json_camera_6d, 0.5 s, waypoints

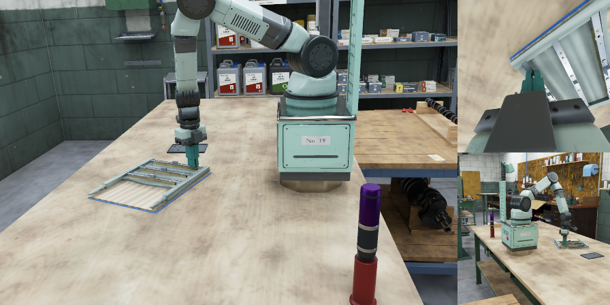R -119 32 1378, 5 94 33, -78 25 -57, 5. Camera 1284, -5 -94 -33
{"arm": {"position": [-0.119, 0.032, 1.378], "rotation": [0.623, 0.230, -0.748, -0.781, 0.247, -0.574], "gripper": 0.005}}

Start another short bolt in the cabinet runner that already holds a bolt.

{"arm": {"position": [-0.118, 0.032, 1.377], "rotation": [0.623, 0.231, -0.747, -0.780, 0.247, -0.575], "gripper": 0.005}}
